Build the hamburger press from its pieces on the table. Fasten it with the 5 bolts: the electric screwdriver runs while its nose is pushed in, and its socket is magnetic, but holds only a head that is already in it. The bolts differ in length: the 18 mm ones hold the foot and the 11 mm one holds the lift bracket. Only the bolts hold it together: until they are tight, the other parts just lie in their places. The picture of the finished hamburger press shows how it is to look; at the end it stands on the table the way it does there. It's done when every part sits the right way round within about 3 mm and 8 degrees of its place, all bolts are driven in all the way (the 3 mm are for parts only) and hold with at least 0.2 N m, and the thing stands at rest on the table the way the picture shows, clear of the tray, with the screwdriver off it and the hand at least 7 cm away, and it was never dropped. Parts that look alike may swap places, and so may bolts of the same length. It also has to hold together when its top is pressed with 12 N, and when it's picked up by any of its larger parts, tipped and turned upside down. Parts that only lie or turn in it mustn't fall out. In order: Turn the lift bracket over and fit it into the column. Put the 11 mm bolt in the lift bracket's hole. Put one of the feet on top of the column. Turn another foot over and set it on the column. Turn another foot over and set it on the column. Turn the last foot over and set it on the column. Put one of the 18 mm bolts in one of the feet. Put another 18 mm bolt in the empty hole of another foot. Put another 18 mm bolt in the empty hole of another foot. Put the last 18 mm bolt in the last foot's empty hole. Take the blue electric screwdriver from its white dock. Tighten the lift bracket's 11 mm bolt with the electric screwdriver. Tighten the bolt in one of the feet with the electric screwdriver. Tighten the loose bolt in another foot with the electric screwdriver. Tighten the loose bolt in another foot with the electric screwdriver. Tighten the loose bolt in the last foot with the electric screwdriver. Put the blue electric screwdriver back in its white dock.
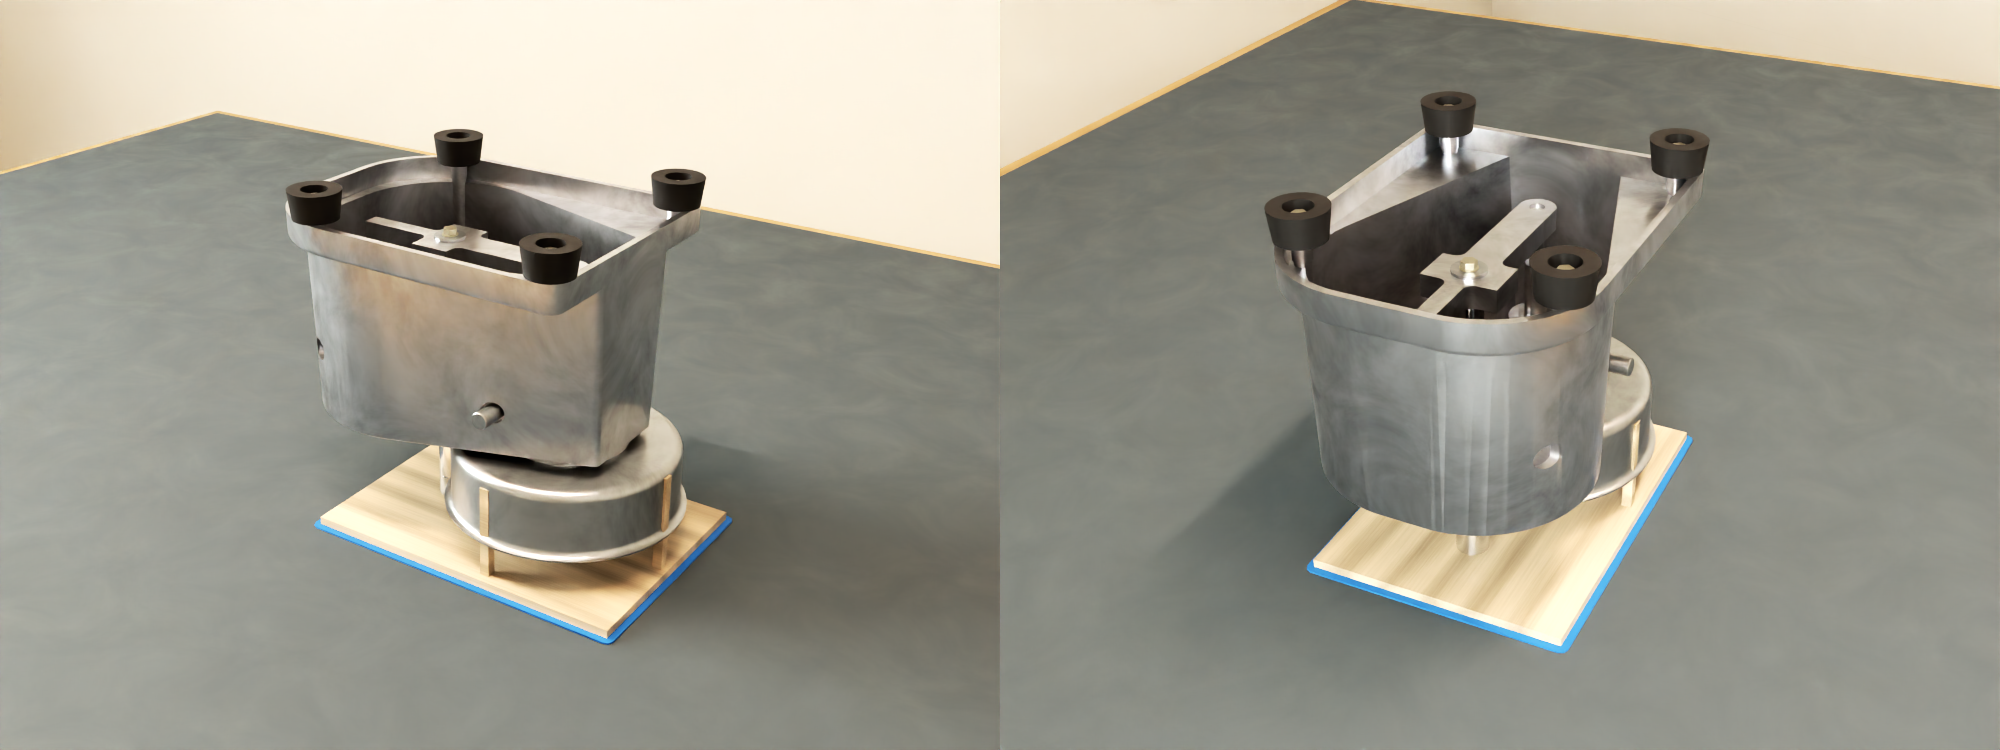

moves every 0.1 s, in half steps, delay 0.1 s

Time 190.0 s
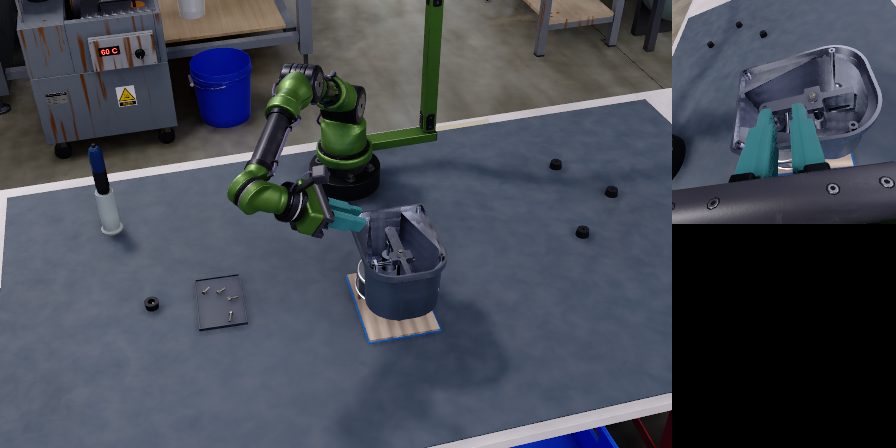C538 R504740557580552530525516404017e480701614

R394514511509514531500
R393518509509514531500
R391522508509516531500
R388528510507518531500
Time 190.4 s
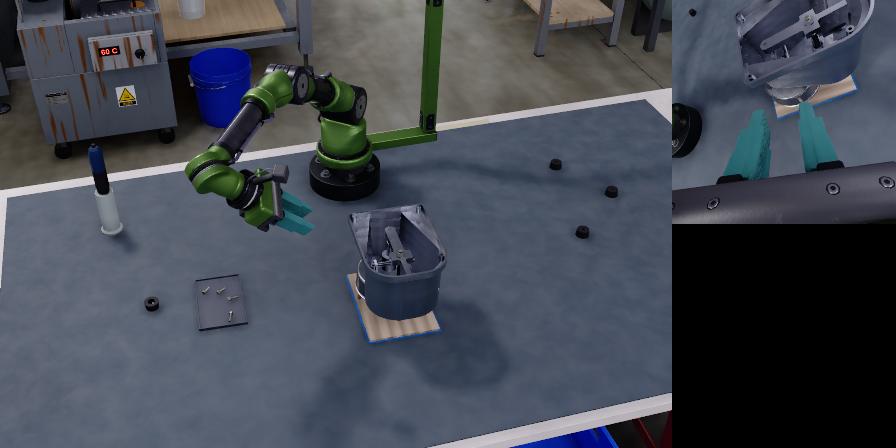C538 R480743559569568525508527404037e473703616

R388530510506518532500
R391530506506518532500
R395530507505520530500
R394532511503520530500
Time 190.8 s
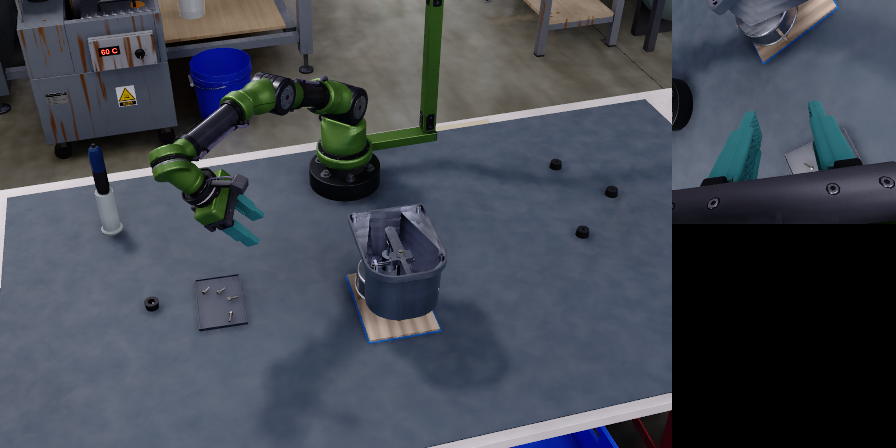C538 R456749561554582520488531406046e466708616

R394538511501520529500
R399544510501522529500
R401548509501524529500
R403552509499522531500
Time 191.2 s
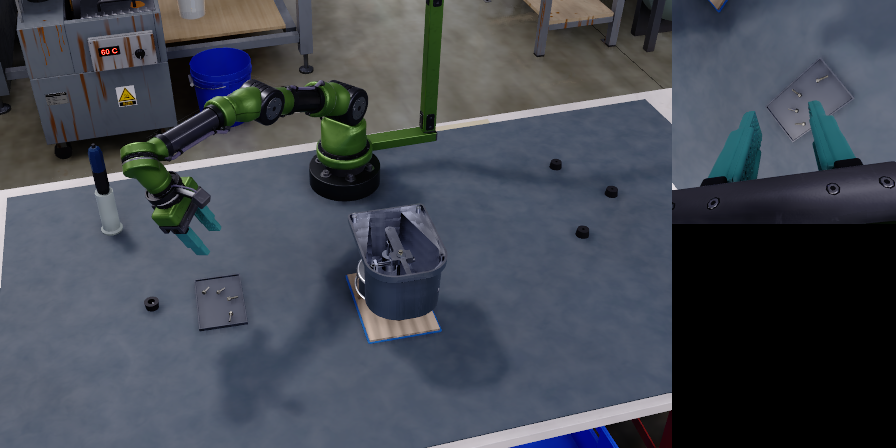C538 R433758564538591514466528410046e459713617

R407558508497522530500
R413564503495524528500
R421574501495526528500
R432582502495524528500
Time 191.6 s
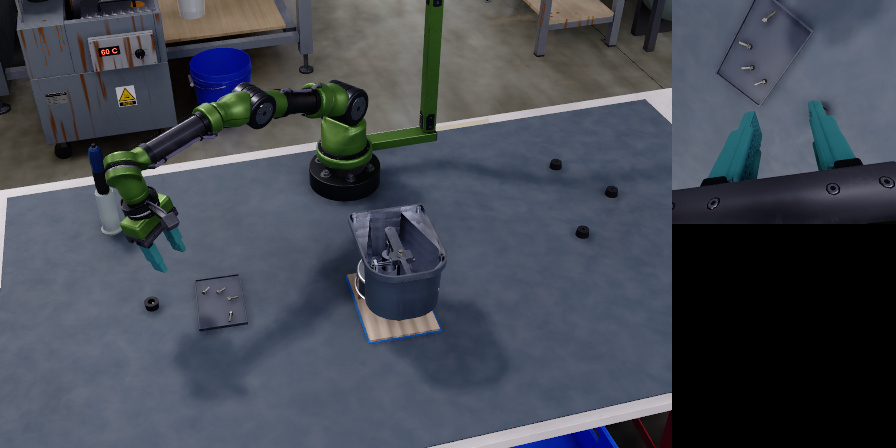C538 R413771565520598507446517418046e455716619

R446582501494522525500
R461576499493520521500
R478560497494514515500
R490544498495510511500
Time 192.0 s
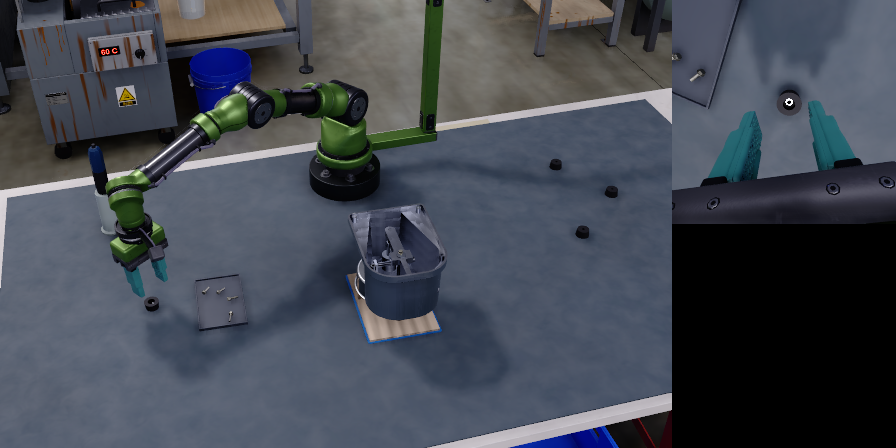C538 R403788566504600501431504427046e454716619

R496524499
R498508500
R500502500
hold
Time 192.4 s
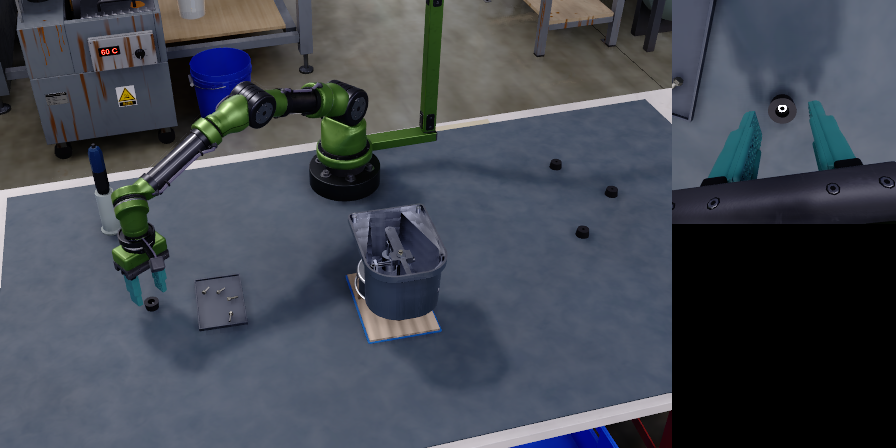C538 R402793565500600500429500430046e455716619

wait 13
R500500500500500500496
R500508500
R501518502
R501526504500502500506
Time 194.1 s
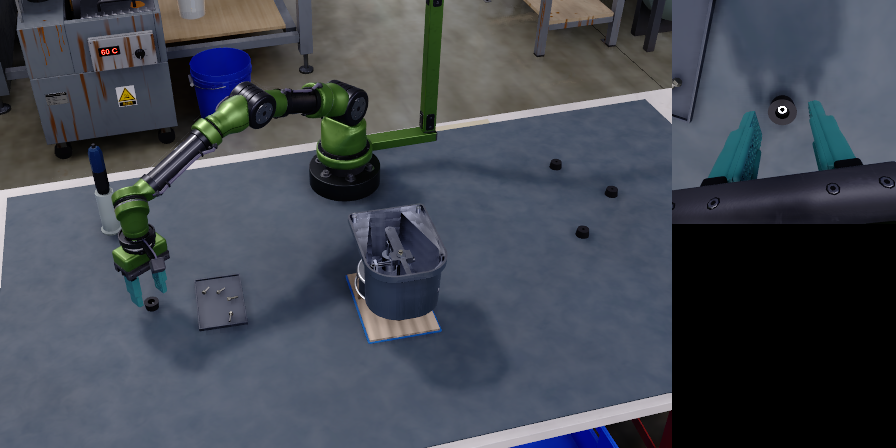C538 R402794565500600500429500429046e455716619

R500526502
R500522502
R500516500
R500510500
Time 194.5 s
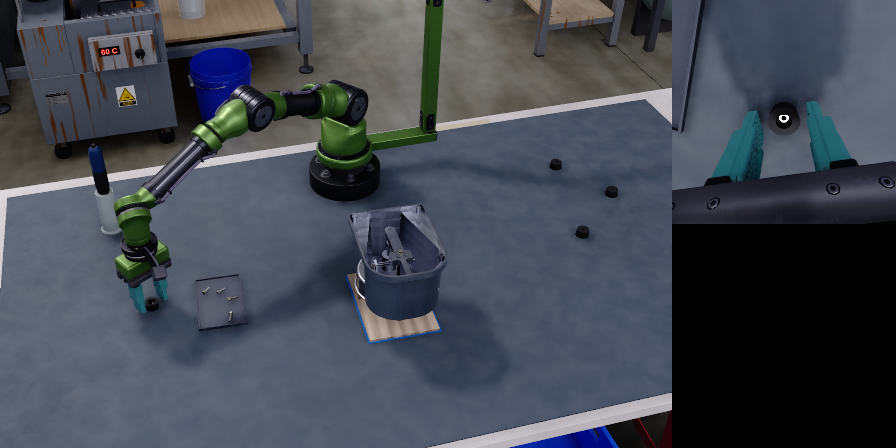C538 R402799566500600500428500430042e455717618

R500508500500500502460
R500506500500500500460
R500502500500500500460
hold
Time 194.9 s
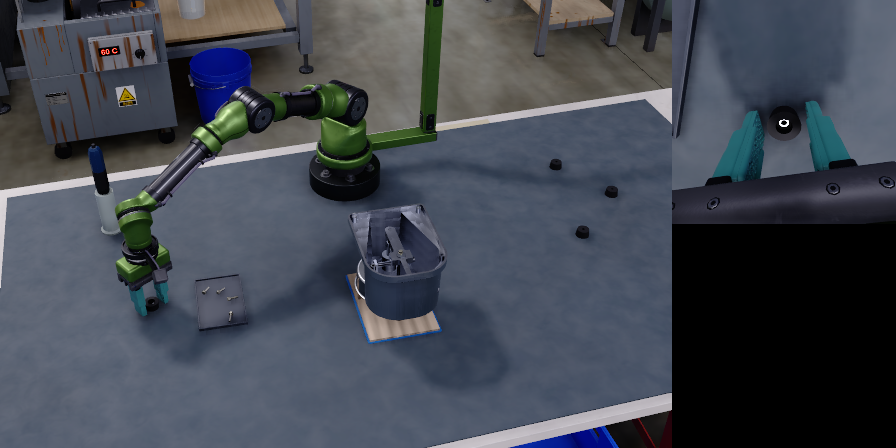C538 R402801566500600500428500430034e454718618

R500498500500500500490
R500498500500500500490
R500500500500500500490
hold
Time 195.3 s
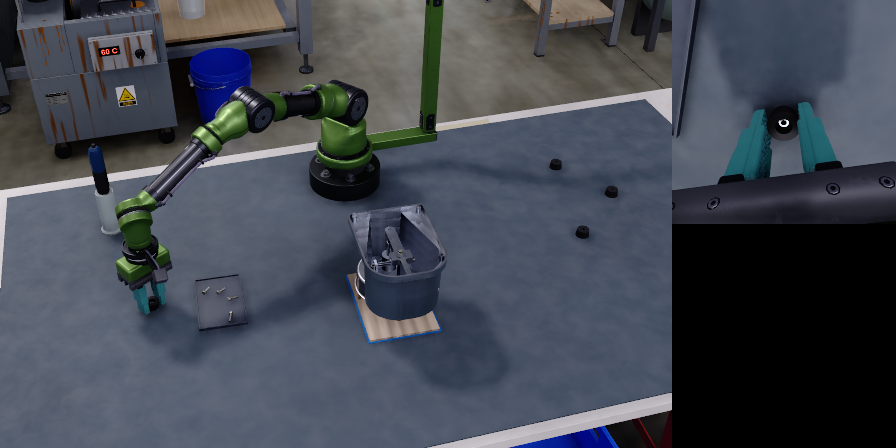C538 R402800566500600500428500430028e454718618

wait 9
Re513502489
hold
hold
hold
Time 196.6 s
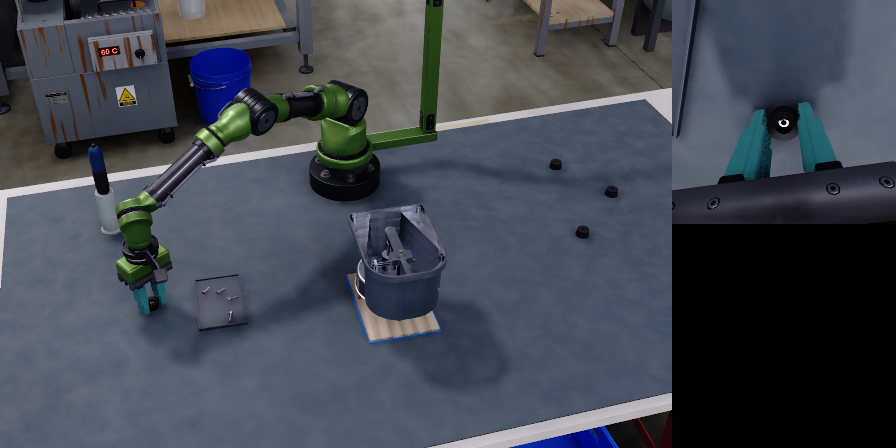C538 R402800566500600500428500430028e456718617

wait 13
R500498500
R500484500
R500464500
R504444499
R513430499
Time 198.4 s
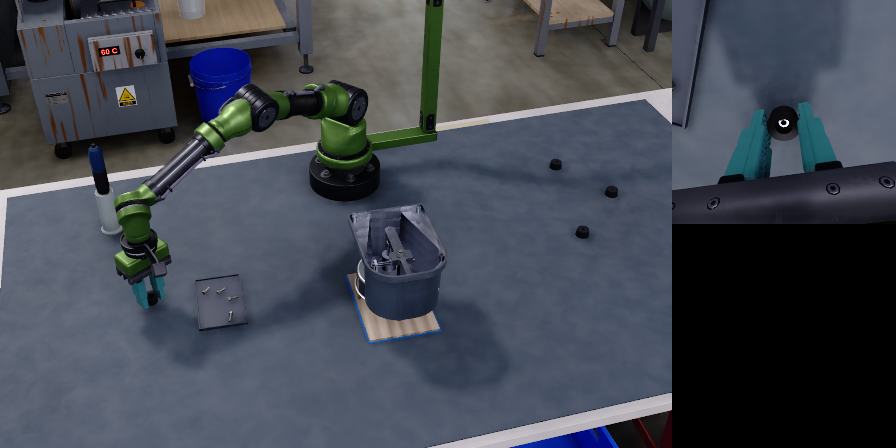C538 R402795566500600500429500430028e457716617

R529418499
R547412501
R561418505
R568426508
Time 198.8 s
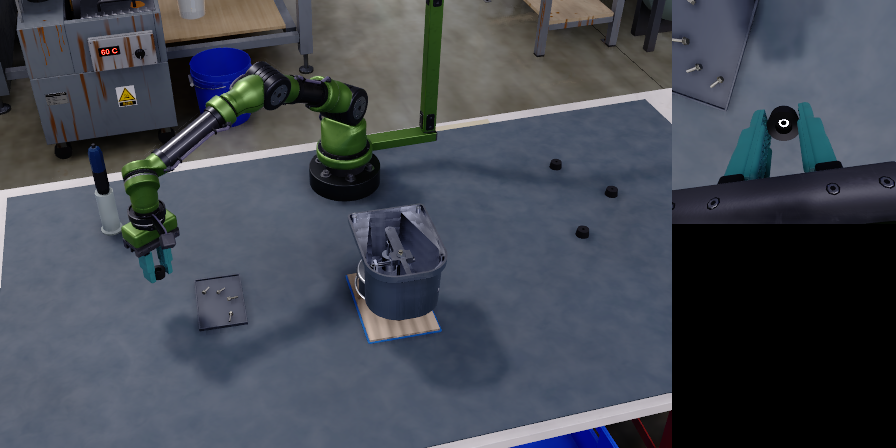C538 R410777566500600499429499430028e463706620

R572434509
R578438511
R582442512
R583446512
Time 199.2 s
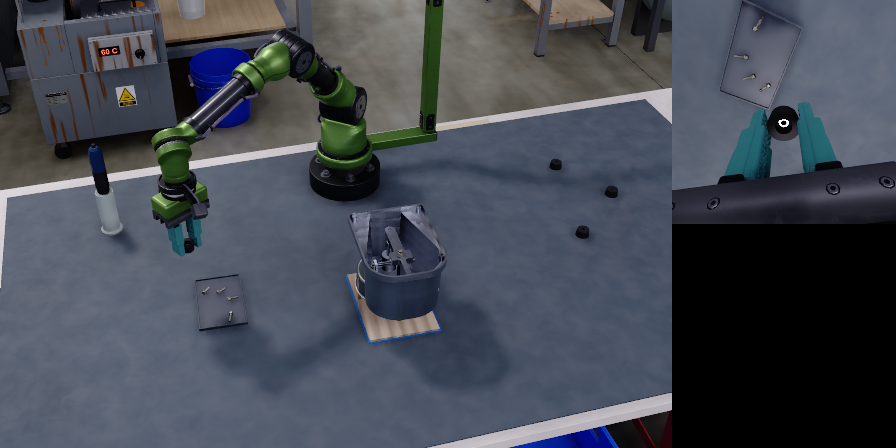C538 R426763568500600499429499430028e475692626

R582454512
R582458510
R588460509
R593462508
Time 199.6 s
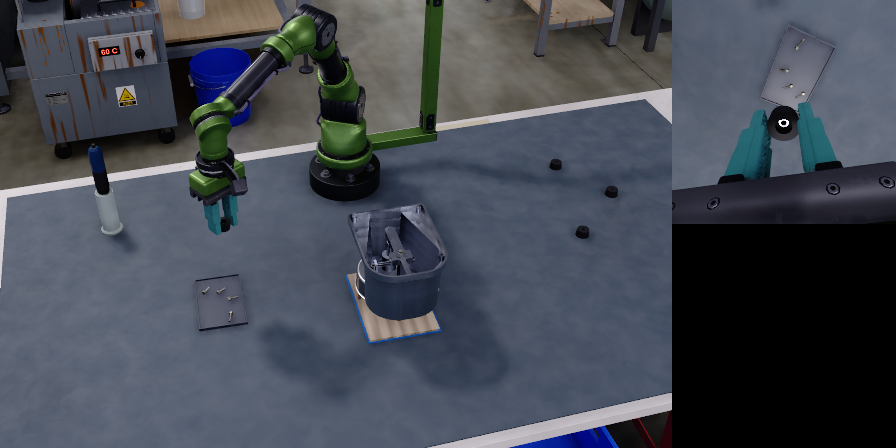C538 R444752571500600499429499430028e486682634

R594464511
R594466513
R594472513
R596478511
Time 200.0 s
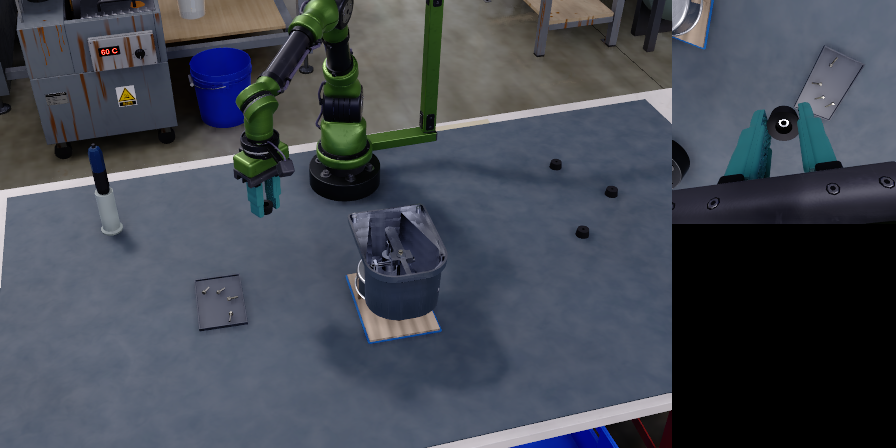C538 R465745573500600499429499430028e495676643

R600484510
R603490509
R603496509
R597504507
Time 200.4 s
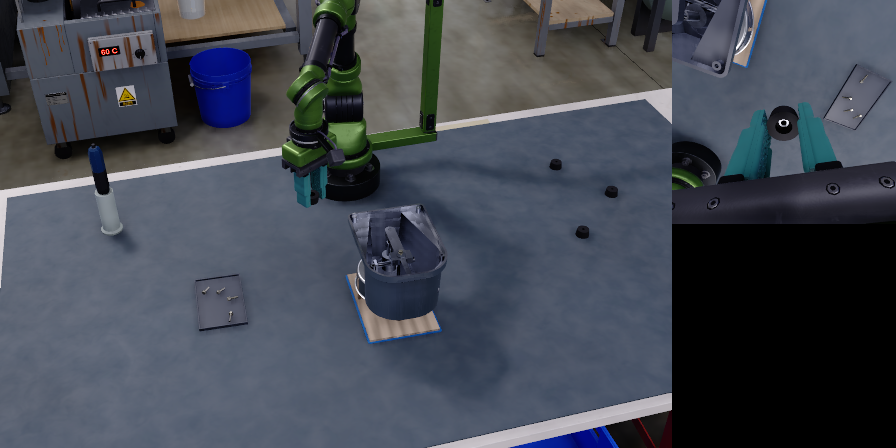C538 R487742575500600500429499430028e500673651

R579518507
R560528507
R538528505
R520524503
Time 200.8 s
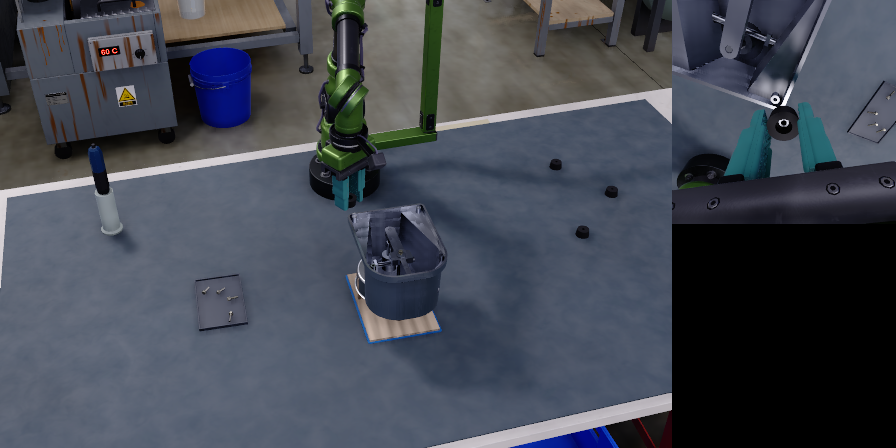C538 R503746577500600500429500430028e503672653

R508514502
hold
R500500500
hold
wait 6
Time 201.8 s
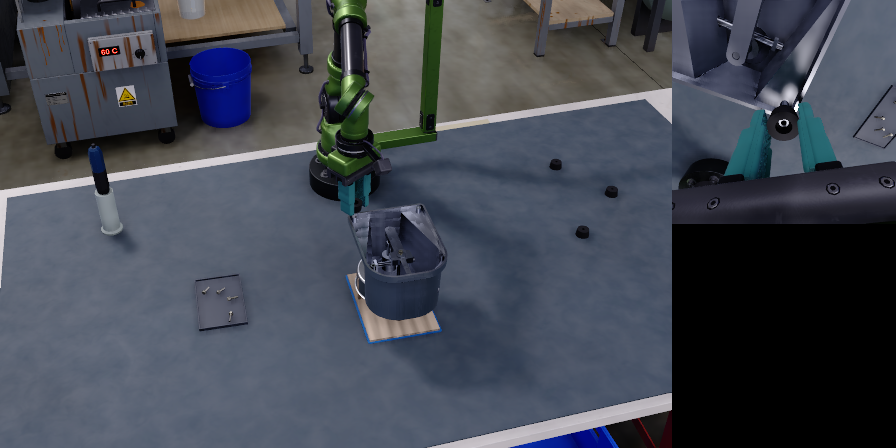C538 R504749577500600500429500430028e503672653

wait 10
R500504500
R500514498
R500518498
R500514500
R500510500
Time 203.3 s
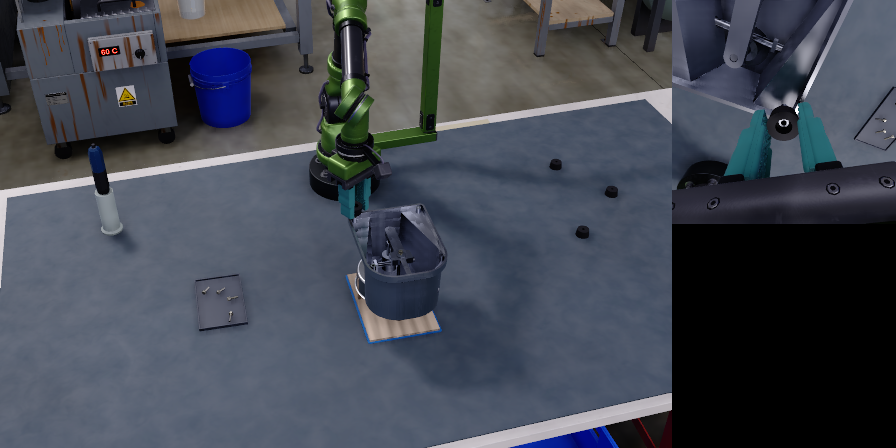C538 R504751577500600500429500430028e503673652

R498506500
R498506500
R500506500
R500504500500500500515
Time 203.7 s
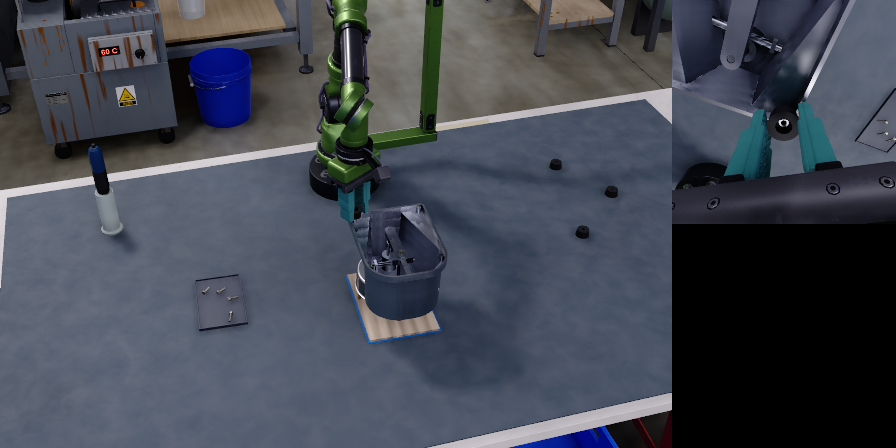C538 R504753577500600500429500430028e503673652

R500502500500500500511
hold
hold
hold
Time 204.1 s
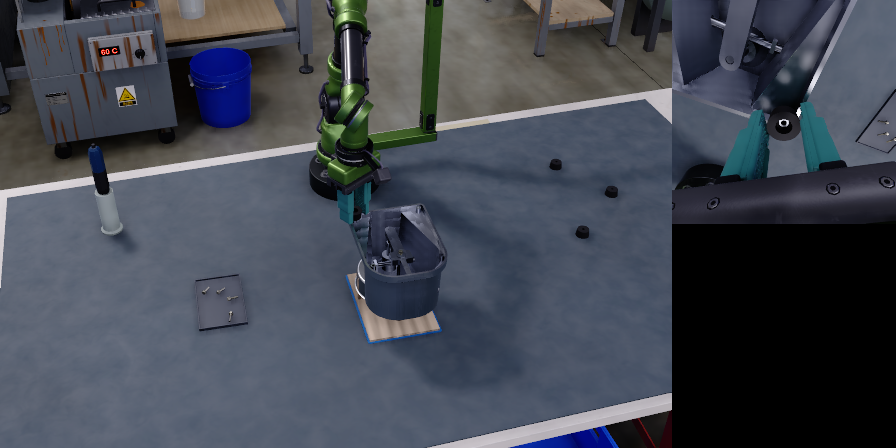C538 R504753577500600500429500430039e503673651

hold
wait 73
R500498500
R500486500
R502470500500498500500
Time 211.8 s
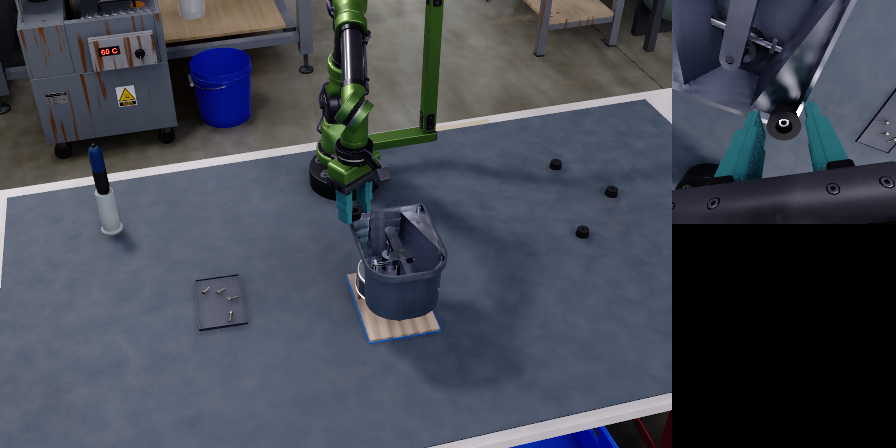C538 R504753577500600500429500430039e504673652

R512456495500486500500
R527450490500470498500
R553458484499454498500
R581470481499442498500
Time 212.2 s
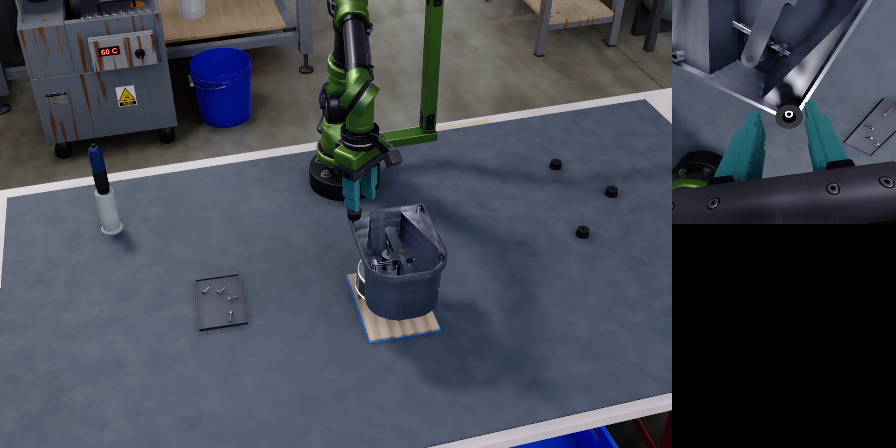C538 R508743576501600500440500420039e504673652

R595486480499436498500
R601500484499434498500
R603508490499434498500
R604510495497434497507
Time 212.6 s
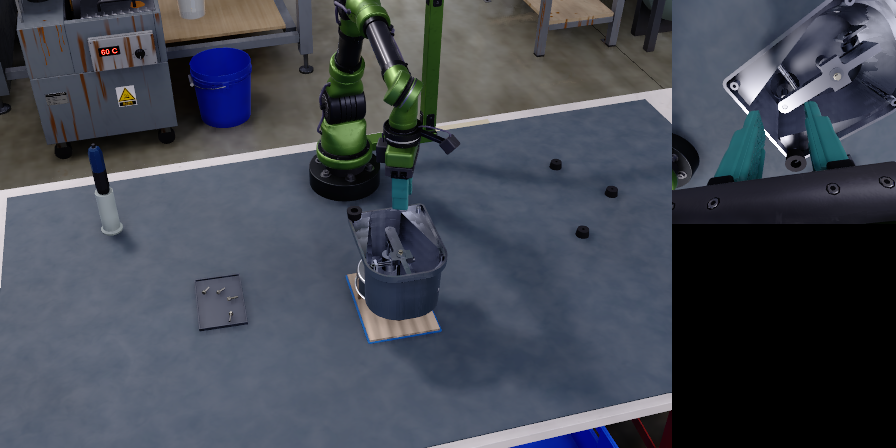C538 R529741572502600499485500401039e508674648

R603512500497434497500
R602514504496434499500
R602516511496432499500
R601518516497432497500
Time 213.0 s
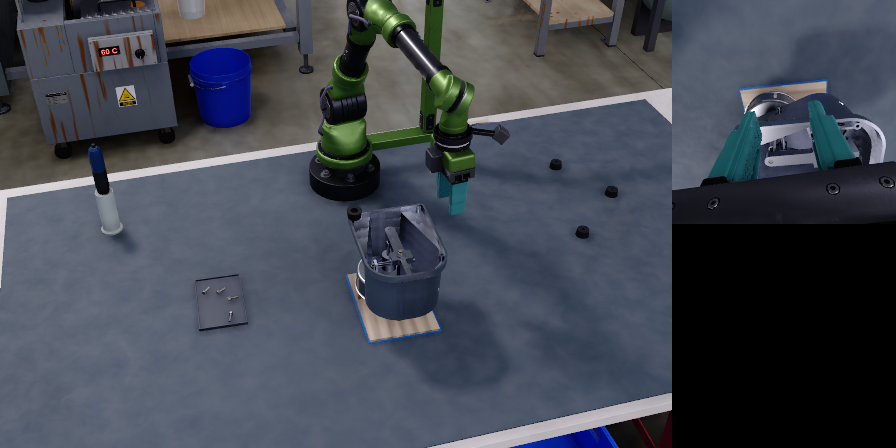C538 R552744572504600499535497406046e514677642

R595522523497434497500
R593526531495434497500
R592528535495434497500
R592530537496434499500
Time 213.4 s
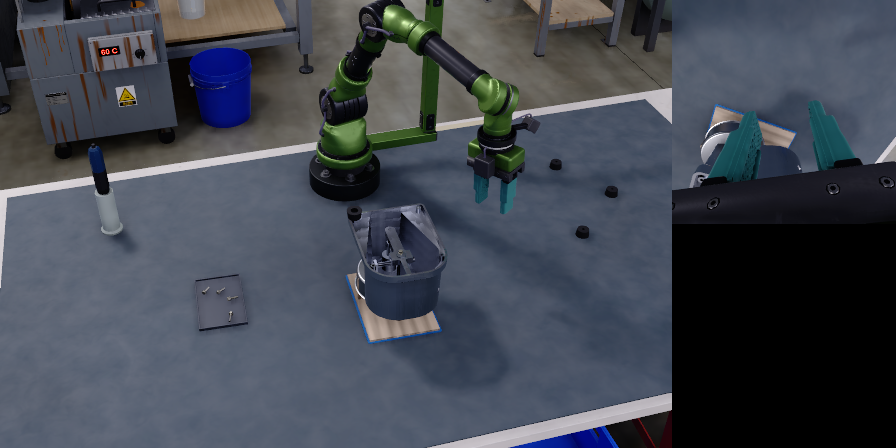C538 R573749578506600498577494436046e520681639

R589530538494434499500
R587530542494434499500
R584530545494434499500
R581530547494434499500
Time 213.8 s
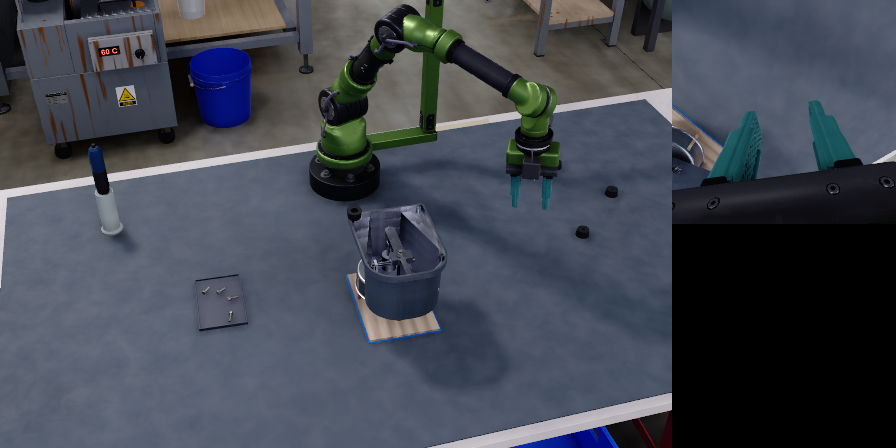C538 R593755587508600498598492482046e528685636

R580532552494434499500
R575538555492434498500
R572544559492434498500
R568546558494434499500e533528492
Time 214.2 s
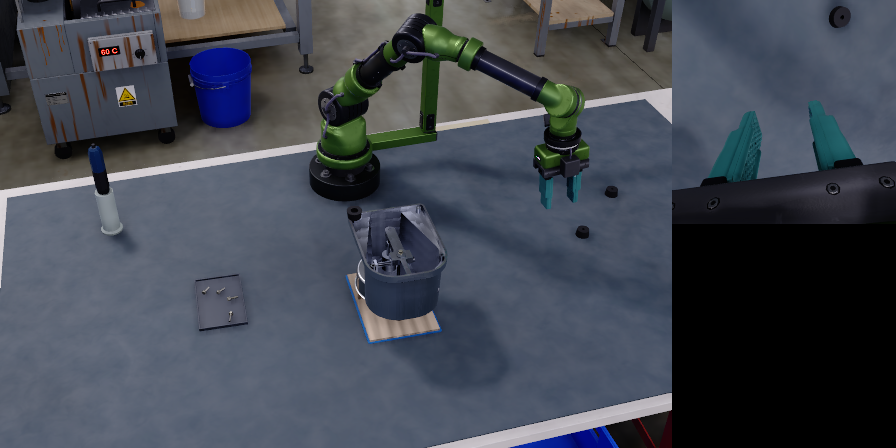C538 R610763599510599497594492532046e536690636

R564550559492434498500
R558556557492434498500
R552564558492436500500
R545570552492438500500
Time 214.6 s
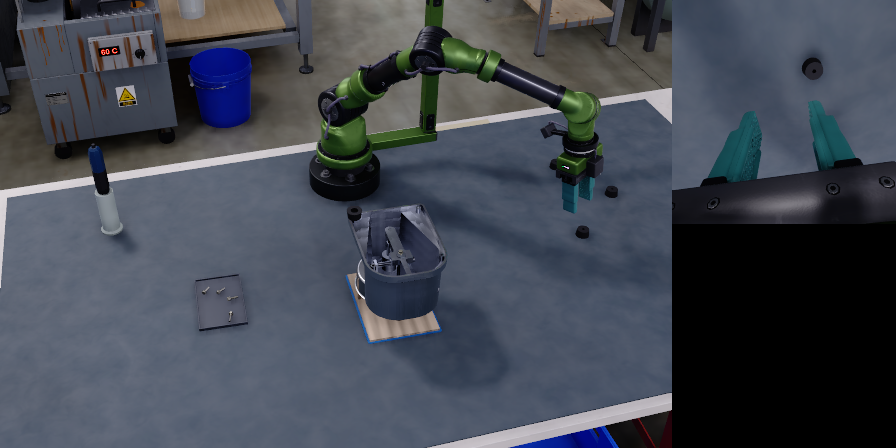C538 R623775612512599497567494574046e544696635

R533568541494444499500
R521562524494454499500
R513548514496468499500
R506532508496478499500
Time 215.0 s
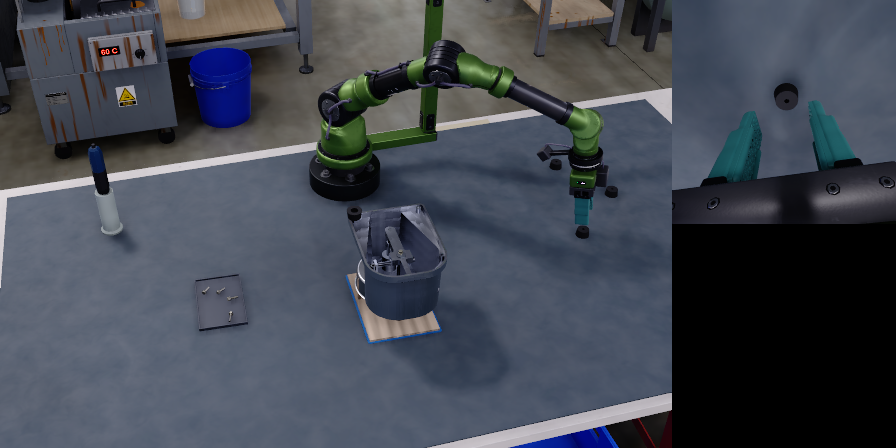C538 R630789619513599497533499594046e551703634

R501516502
R500506502500498500500
hold
R500500500500500500500
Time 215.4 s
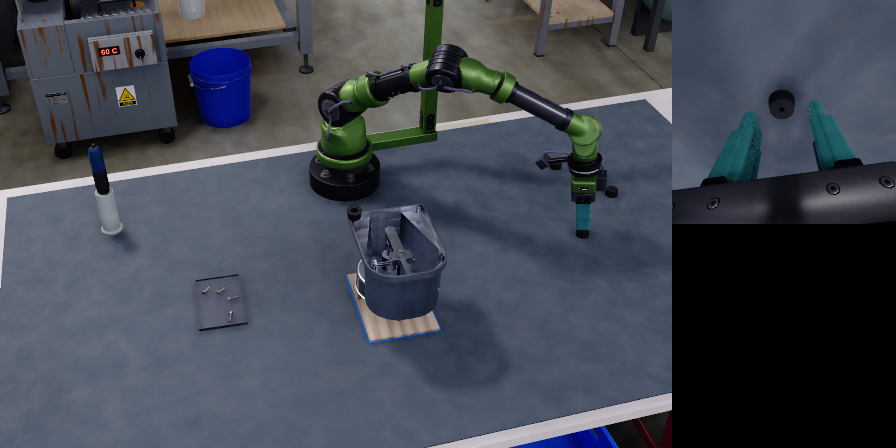C538 R630792620514599496527500596046e552705634

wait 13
R498502500500500500496
R499510498
R499520498
R499528498500500500506
R500528498
